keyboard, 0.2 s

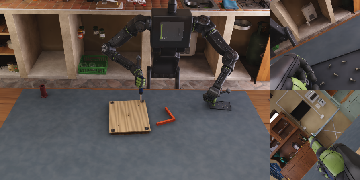R 98 974 1487, 76 1 -65, -64 -10 -76, 0, tips 65 95 80, 22 44 71, 5 43 73, -11 41 73, -29 44 71. L 550 1185 1531, 21 98 5, 5 4 -100, 0, tips 17 -36 106, 18 -58 108, 6 -43 74, -9 -40 66, -21 -39 59. Base. Camera 1201, 1 57 82, 100 -1 0

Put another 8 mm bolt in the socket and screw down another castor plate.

R> r6
